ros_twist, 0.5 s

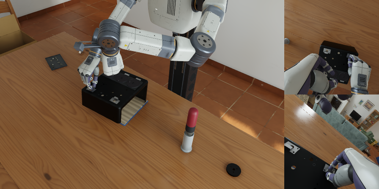R 601 -35 906, 9 7 -99, 99 14 10, 0, tips 16 37 124, 16 56 124, 7 45 63, -10 43 56, -22 41 51. L 578 55 1056, -45 -74 -50, -22 -45 86, 4, tips 15 -33 124, 16 -60 126, 6 -44 74, -10 -40 66, -21 -39 59. Base. Camera 1075 708 1611, -55 -51 -66, -68 74 0

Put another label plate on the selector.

right_twist: {linear: {x: -0.003, y: -0.002, z: 0.000}, angular: {x: 0.00, y: 0.00, z: 0.00}}
right_gripper: {position: 0.000}
right_thumb: {thumb_x: 0.000, thumb_y: 0.000, thumb_z: 0.000}
right_index: {index_x: 0.000, index_y: 0.000, index_z: 0.000}
right_middle: {middle_x: 0.000, middle_y: 0.000, middle_z: 0.000}
right_ring: {ring_x: 0.000, ring_y: 0.000, ring_z: 0.000}
right_little: {little_x: 0.000, little_y: 0.000, little_z: 0.000}
left_twist: {linear: {x: 0.000, y: 0.000, z: 0.000}, angular: {x: 0.00, y: 0.00, z: 0.00}}
left_gripper: {position: 0.004}
left_thumb: {thumb_x: 0.000, thumb_y: 0.000, thumb_z: 0.000}
left_index: {index_x: 0.000, index_y: 0.000, index_z: 0.000}
left_middle: {middle_x: 0.000, middle_y: 0.000, middle_z: 0.000}
left_ring: {ring_x: 0.000, ring_y: 0.000, ring_z: 0.000}
left_little: {little_x: 0.000, little_y: 0.000, little_z: 0.000}
cmd_vel: {linear: {x: 0.000, y: 0.000}, angular: {z: 0.000}}
